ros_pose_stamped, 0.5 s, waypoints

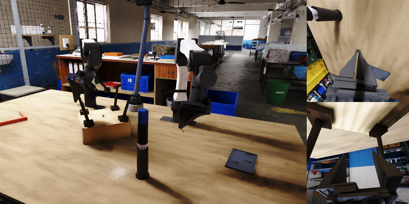R 425 -47 927, 61 -18 -77, 21 98 -6, 74. L 427 417 902, 35 -2 -94, -92 17 -34, 6. Camera 1135 604 1220, -88 -37 -30, -39 92 2
right_pose: {position: {x: 0.4247, y: -0.0471, z: 0.9266}, orientation: {x: 0.091, y: 0.936, z: -0.062, w: 0.334}}
right_gripper: {position: 0.0744}
left_pose: {position: {x: 0.4266, y: 0.4165, z: 0.9015}, orientation: {x: -0.633, y: 0.754, z: -0.120, w: 0.128}}
left_gripper: {position: 0.0059}

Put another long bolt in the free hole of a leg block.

right_pose: {position: {x: 0.4256, y: -0.0464, z: 0.9261}, orientation: {x: 0.091, y: 0.936, z: -0.062, w: 0.333}}
left_pose: {position: {x: 0.4391, y: 0.2382, z: 0.9393}, orientation: {x: -0.616, y: 0.737, z: -0.276, w: -0.037}}
left_gripper: {position: 0.0000}
